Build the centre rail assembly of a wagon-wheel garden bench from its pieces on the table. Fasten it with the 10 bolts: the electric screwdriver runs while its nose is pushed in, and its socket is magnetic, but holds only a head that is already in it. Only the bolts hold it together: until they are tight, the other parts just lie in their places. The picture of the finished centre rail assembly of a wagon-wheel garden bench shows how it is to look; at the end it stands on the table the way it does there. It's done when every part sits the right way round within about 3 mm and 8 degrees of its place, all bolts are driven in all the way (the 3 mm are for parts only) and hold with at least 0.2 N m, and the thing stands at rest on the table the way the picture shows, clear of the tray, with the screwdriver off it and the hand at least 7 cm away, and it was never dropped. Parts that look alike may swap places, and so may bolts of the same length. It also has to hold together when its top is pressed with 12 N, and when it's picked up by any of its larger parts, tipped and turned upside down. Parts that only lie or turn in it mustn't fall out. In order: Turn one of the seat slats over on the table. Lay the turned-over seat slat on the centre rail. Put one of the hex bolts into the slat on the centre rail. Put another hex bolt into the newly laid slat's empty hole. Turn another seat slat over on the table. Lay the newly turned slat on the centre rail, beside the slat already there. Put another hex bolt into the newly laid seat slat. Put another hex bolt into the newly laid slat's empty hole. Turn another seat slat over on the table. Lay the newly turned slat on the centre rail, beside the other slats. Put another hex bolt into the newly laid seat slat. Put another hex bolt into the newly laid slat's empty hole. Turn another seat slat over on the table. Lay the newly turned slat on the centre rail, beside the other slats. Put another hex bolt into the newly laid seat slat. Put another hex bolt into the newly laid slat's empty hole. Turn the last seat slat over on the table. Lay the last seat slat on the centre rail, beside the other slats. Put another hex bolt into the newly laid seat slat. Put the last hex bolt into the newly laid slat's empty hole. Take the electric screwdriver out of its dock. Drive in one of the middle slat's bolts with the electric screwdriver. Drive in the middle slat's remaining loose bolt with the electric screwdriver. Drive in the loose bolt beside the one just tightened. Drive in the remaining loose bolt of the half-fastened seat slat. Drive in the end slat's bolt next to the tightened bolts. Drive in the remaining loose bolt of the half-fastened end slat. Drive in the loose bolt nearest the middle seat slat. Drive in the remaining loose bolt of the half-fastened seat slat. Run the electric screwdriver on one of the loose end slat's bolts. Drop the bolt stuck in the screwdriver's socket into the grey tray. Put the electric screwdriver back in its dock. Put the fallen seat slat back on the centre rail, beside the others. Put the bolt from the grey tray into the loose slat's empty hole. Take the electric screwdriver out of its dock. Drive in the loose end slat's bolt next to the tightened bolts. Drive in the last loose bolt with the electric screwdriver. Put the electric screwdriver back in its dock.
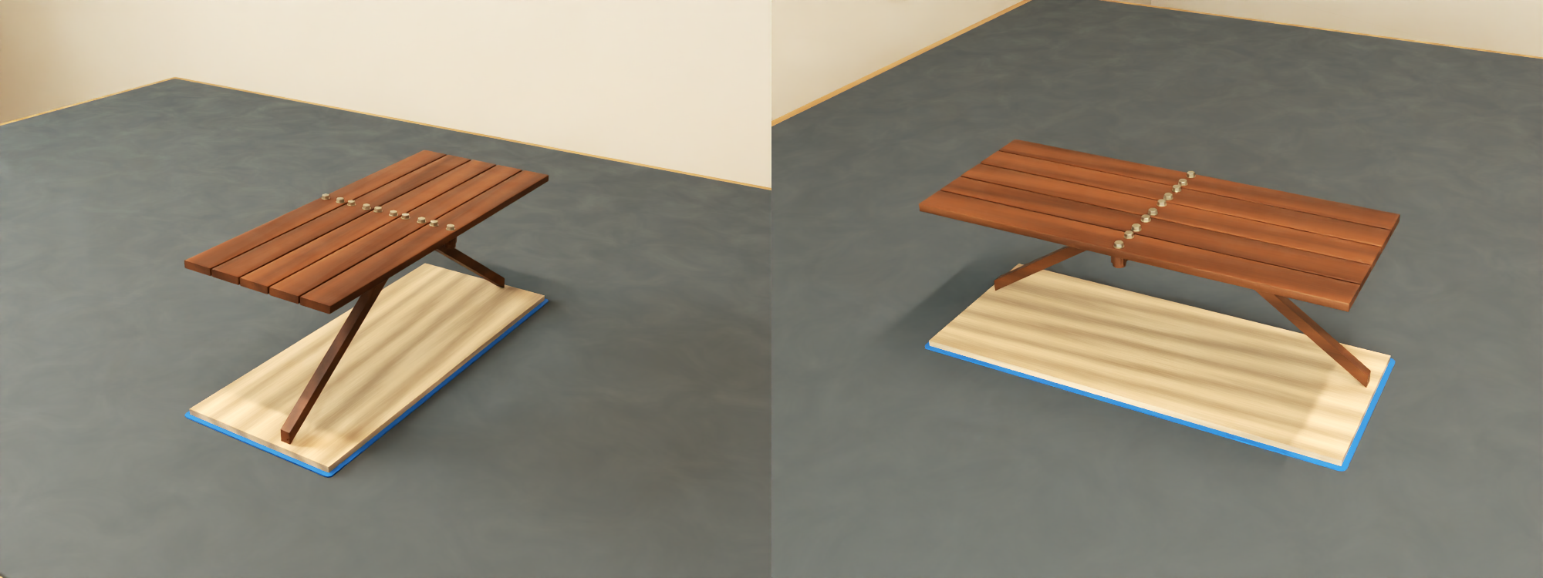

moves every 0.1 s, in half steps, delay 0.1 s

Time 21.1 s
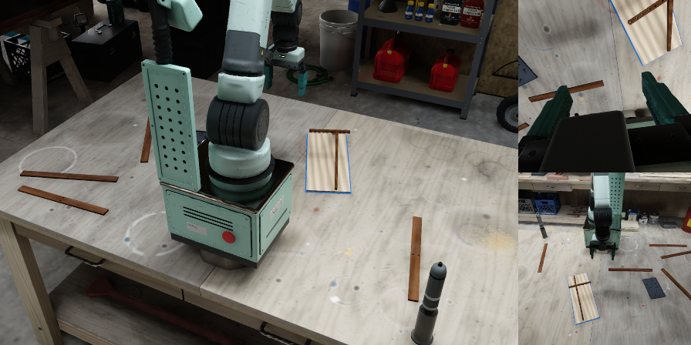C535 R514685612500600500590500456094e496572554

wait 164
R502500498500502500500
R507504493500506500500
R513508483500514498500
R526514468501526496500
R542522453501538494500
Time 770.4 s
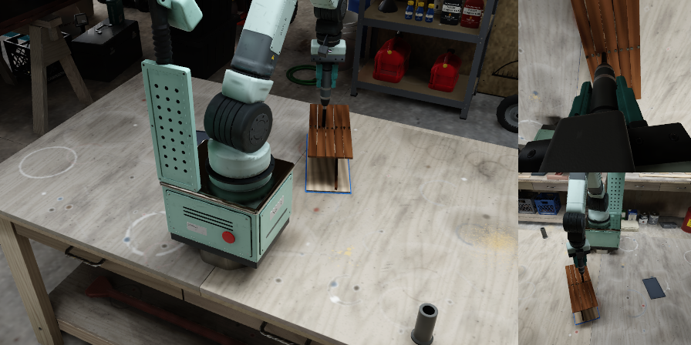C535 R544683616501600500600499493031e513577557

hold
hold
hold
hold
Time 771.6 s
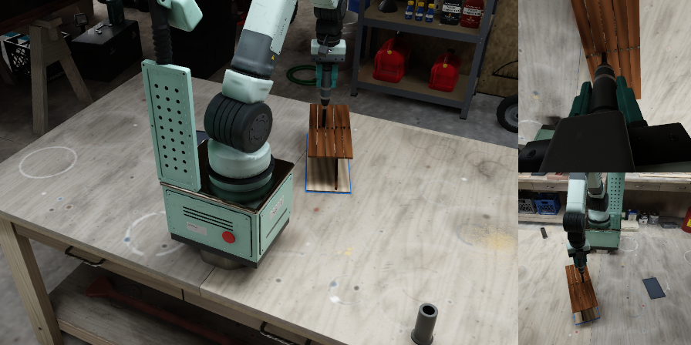C535 R544683616501600500600499493031e513577557

hold
R500500498
R498502498
R498502500
R500504500
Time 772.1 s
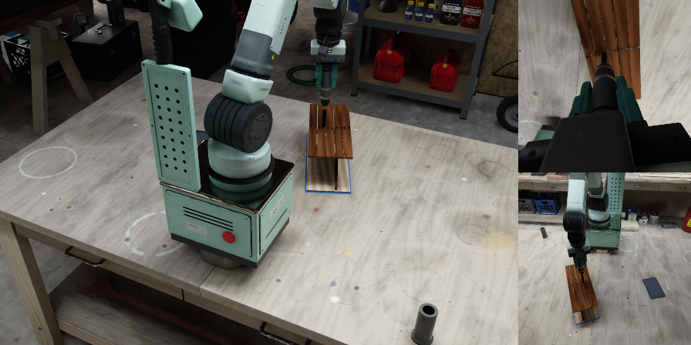C535 R544683616502600500600498493031e513577557

R500506500
R498508500
R498508500
hold
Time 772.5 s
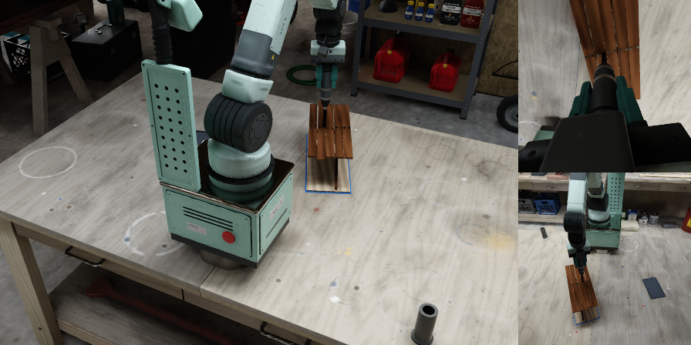C535 R544683616502600499600498492031e513577557

hold
R498506500
R498506502
hold
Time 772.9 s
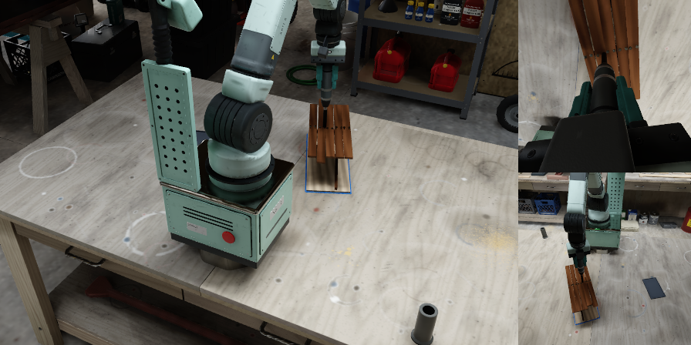C535 R545684616502600499600498492031e513577558

R498508502
hold
hold
R498506502
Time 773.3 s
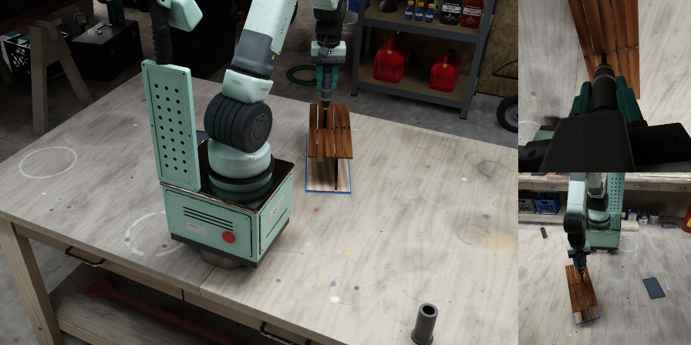C535 R545684616502600499600498492031e513578558

hold
R496506503
hold
hold
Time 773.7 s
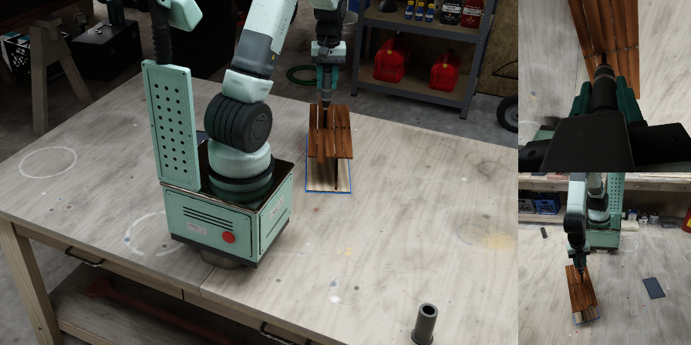C535 R545684616502600498600498492031e513578558

R498508502
hold
hold
hold
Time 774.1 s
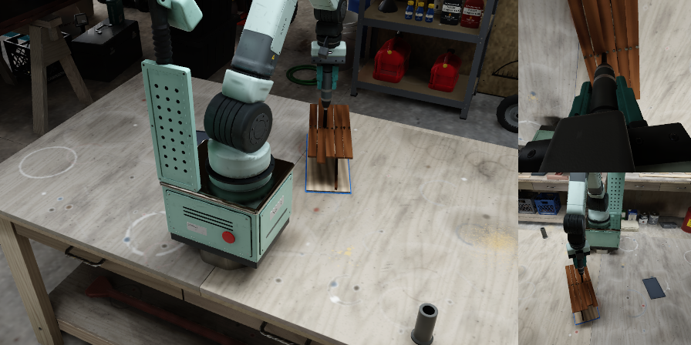C535 R545684616502600498600498492031e513578558

R496508503
hold
hold
hold
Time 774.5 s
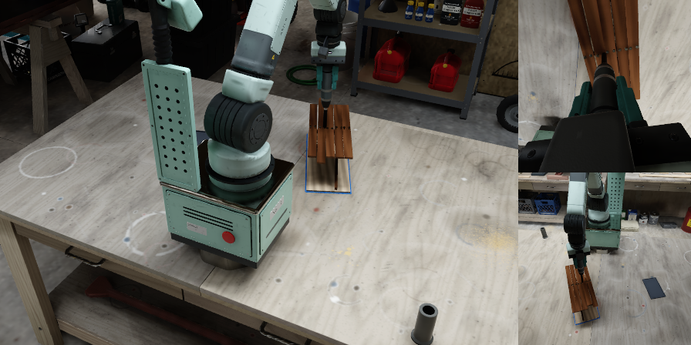C535 R545684616502600498600498492031e513578558

hold
hold
R496510503
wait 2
R496512503
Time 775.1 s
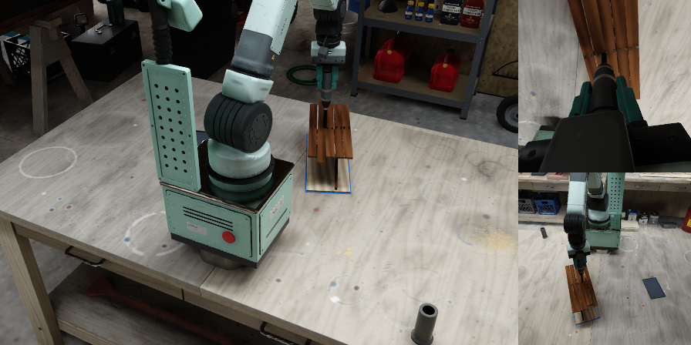C535 R545684616502600498600498492031e513578558

hold
hold
hold
hold
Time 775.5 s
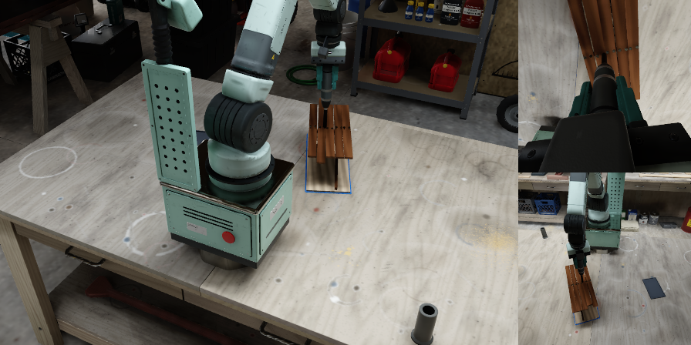C535 R545684616502600498600498492031e513578558

hold
R496512503
R496514503
hold
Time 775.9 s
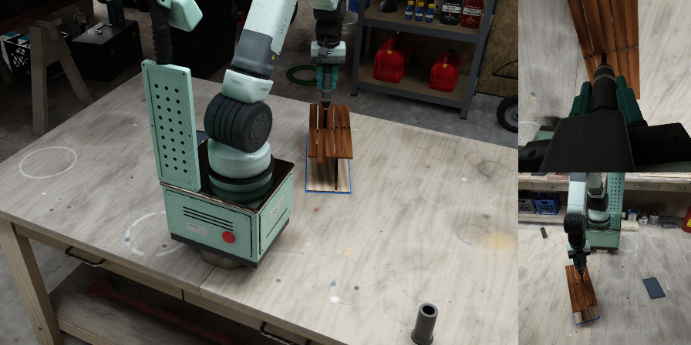C535 R545684616502600498600498492031e513578558

R496516503
R496516501
hold
hold
hold
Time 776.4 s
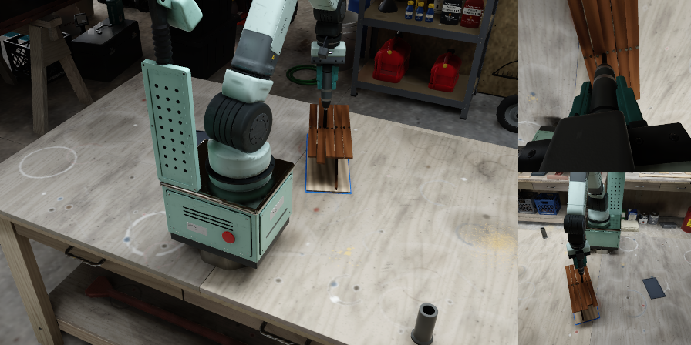C535 R545684616502600498600498492031e513578558

hold
R496518501
hold
R496504501
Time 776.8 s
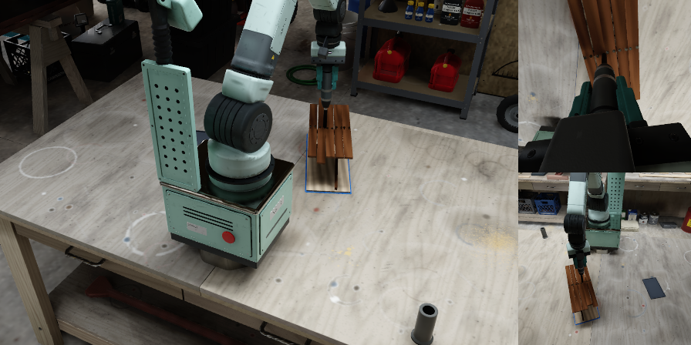C535 R545684616502600498600498492031e513578558

R496480503
R493470507
R493478514
R493492516500498502500
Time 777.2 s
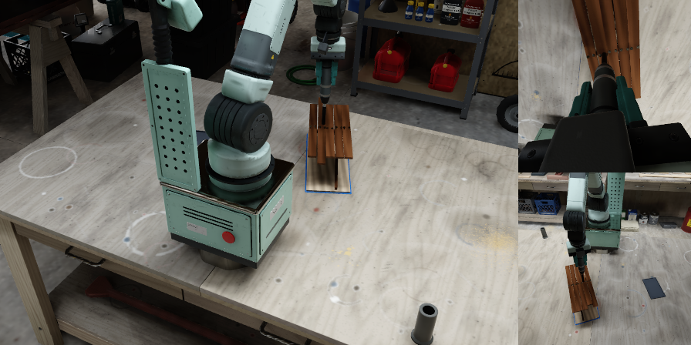C535 R544681617501600500600499492031e512577557

R491500516
R494502511
hold
R500498500
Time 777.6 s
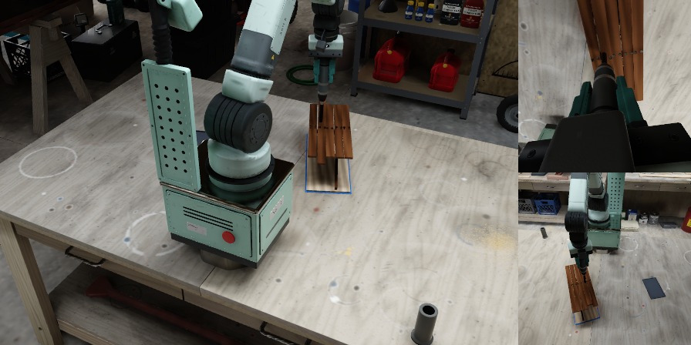C535 R542681620500600500600500493031e512578558

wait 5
R506498501
R512496500
R516498499
R516500499
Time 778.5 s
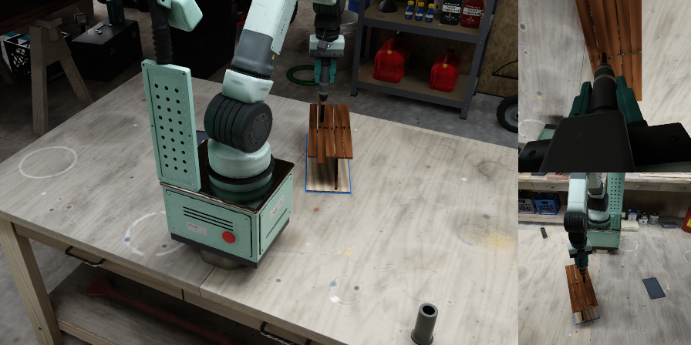C535 R544680620500600500600500493031e513578558

R510500498
hold
hold
hold
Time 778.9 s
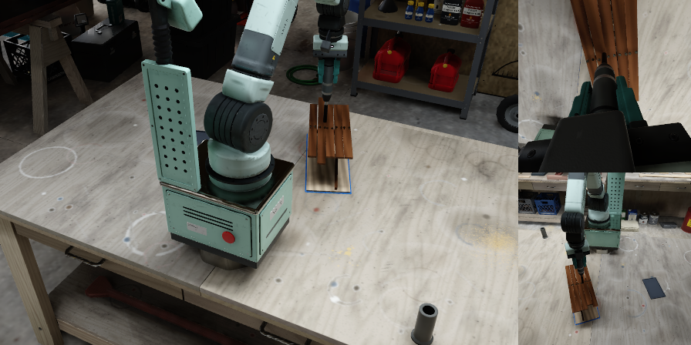C535 R546681619500600500600500493031e514578558

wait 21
R502498498
R502500491
R503500483
R504500477500502498500
R504500479
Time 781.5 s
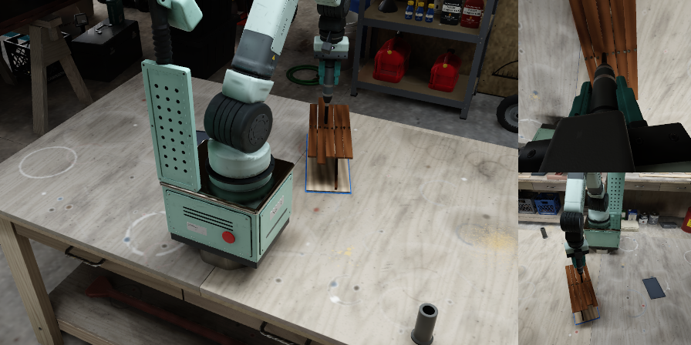C535 R546681617500600500600500493031e514578557

R503502483
R502502489
hold
hold
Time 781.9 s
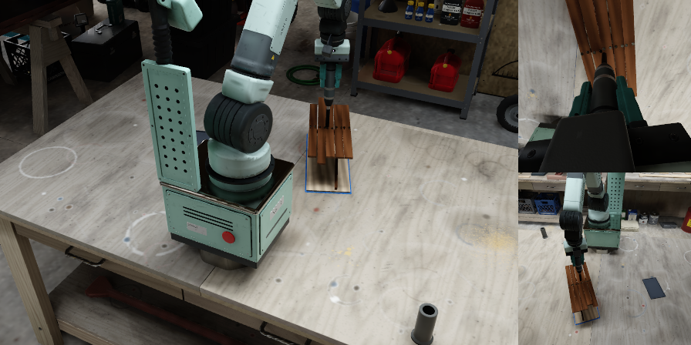C535 R547682614501600499600499493031e513576556

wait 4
R500500500
R500504500
R500506500
R500504500
R500502500
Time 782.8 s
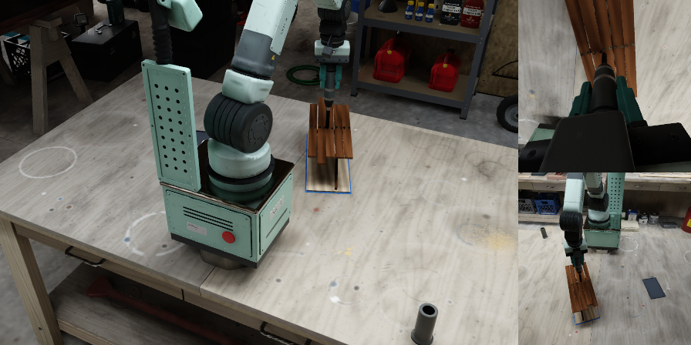C535 R547683614501600499600499493031e514577556

hold
R498500502
R497498505
R495498505
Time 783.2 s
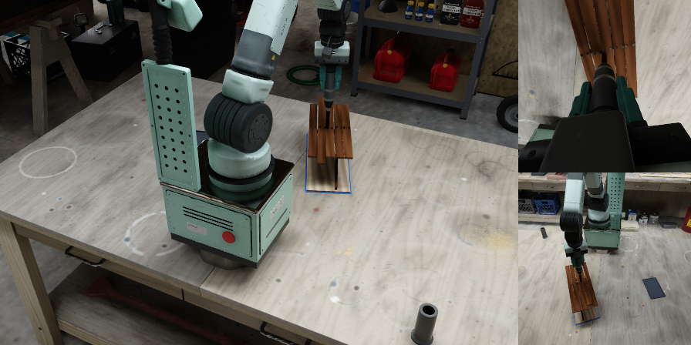C535 R546683614501600499600499493031e514577557

R495500503
R495500503
hold
hold
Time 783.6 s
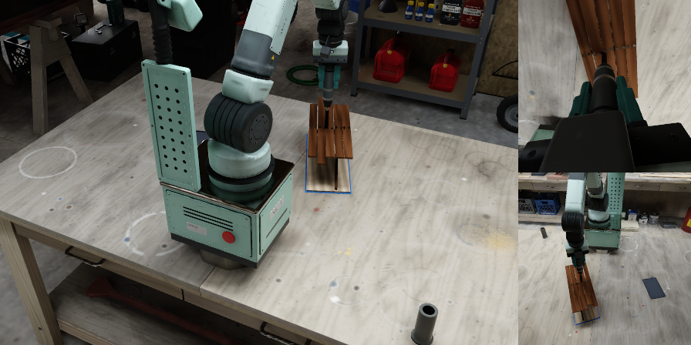C535 R546683615502600499600498493031e513577557

hold
hold
hold
R502500498
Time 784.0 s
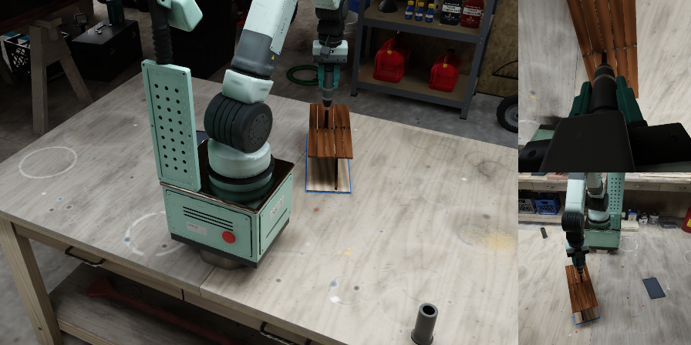C535 R546683615502600499600498493031e513577557

R502496498
R502490500
R500488502
R500492500
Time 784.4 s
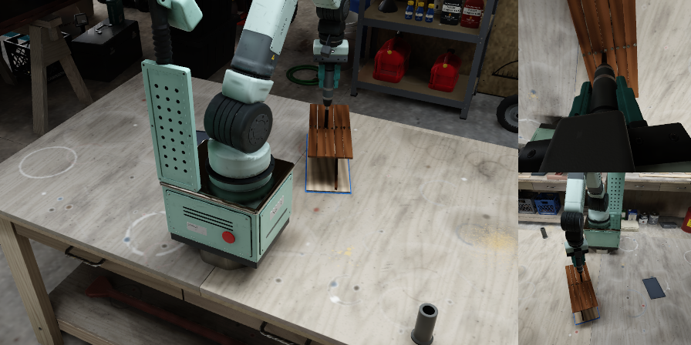C535 R546682615501600499600499493031e513577556

hold
hold
hold
hold
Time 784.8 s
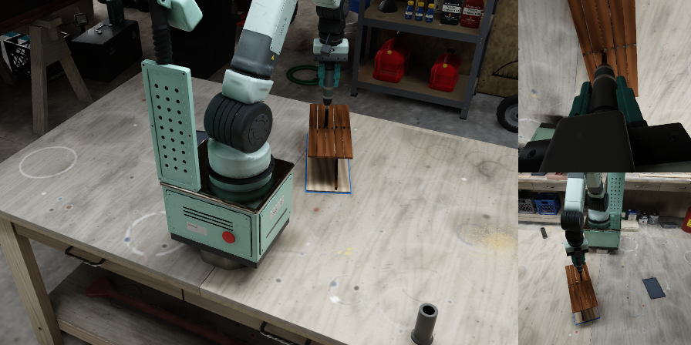C535 R546682615501600499600499493031e513577556

hold
R501496506
R501494514
R500494520
R500496520500500502500
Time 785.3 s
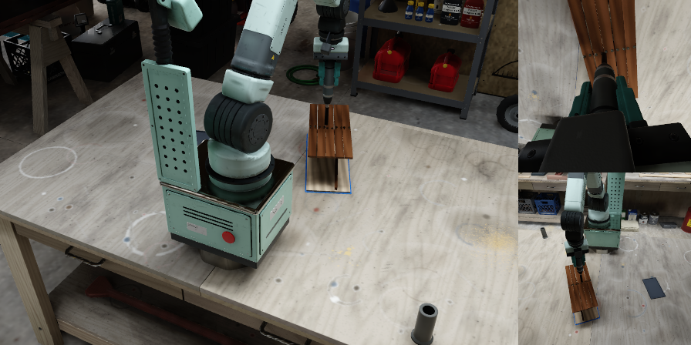C535 R546681617501600499600499493031e513577557

R501496516
hold
hold
hold
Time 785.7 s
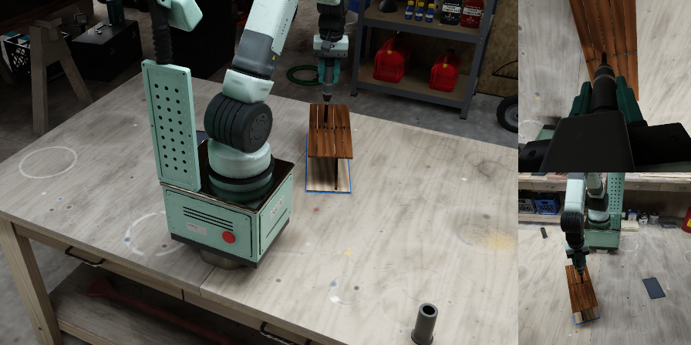C535 R546681619500600500600500493031e514578558

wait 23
R501500494
R500500488502500500500
R500502480
R499502476502500498500
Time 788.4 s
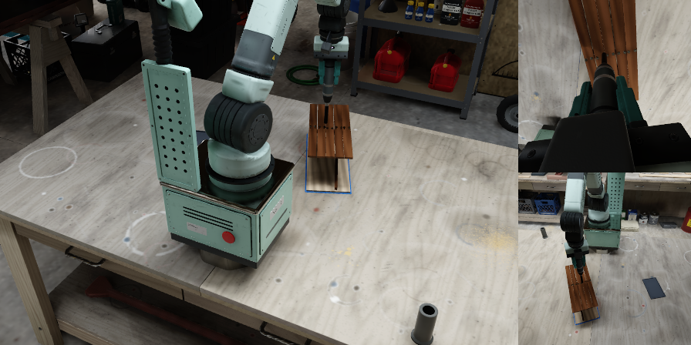C535 R546681617500600501600500493031e513577557

R502502479
R501500485
hold
hold
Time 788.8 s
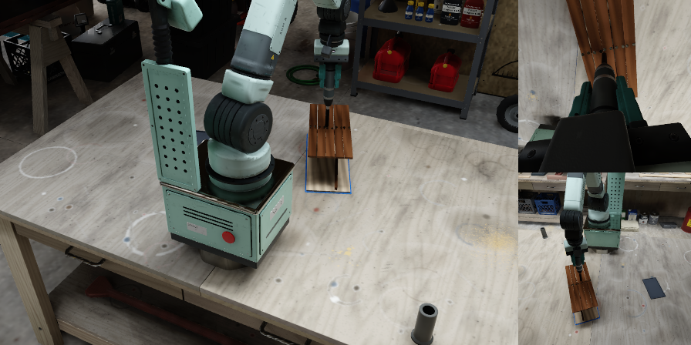C535 R546682614501600501600499493031e513576555

hold
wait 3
R502502500
R502504500
R502506498
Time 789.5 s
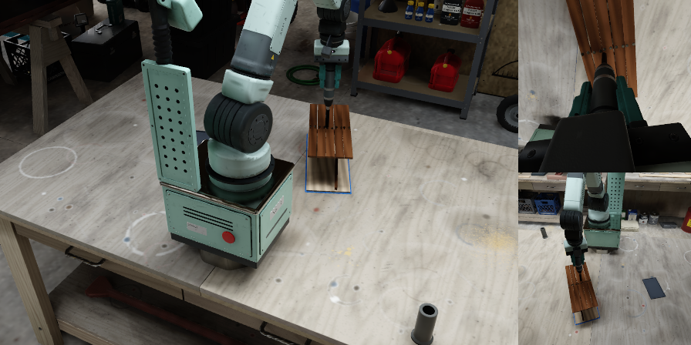C535 R546682614501600501600499492031e513576555

R500506498
hold
hold
R498498500
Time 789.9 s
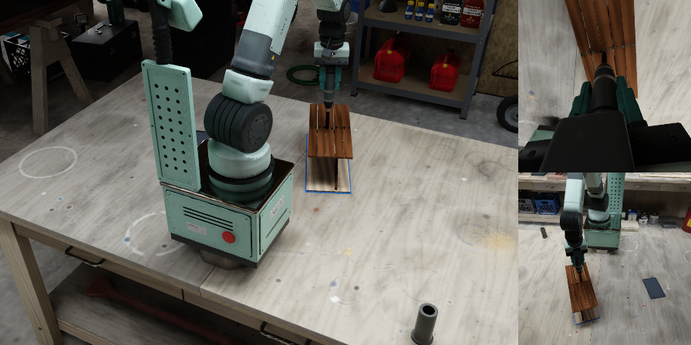C535 R546683613501600501600499492031e513576555

R496498503
R497498505
R497500505
R496500503
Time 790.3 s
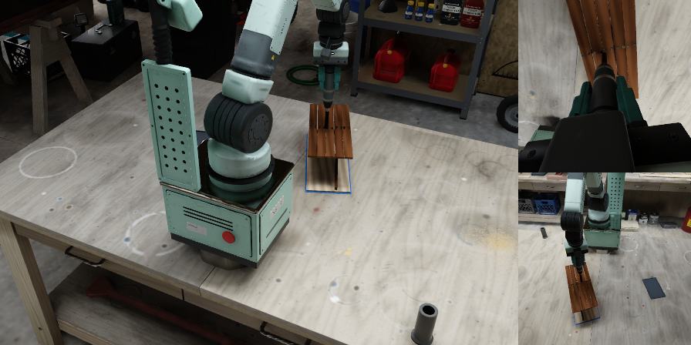C535 R546683614501600501600499492031e513576556

R496498503
R498498502
hold
hold
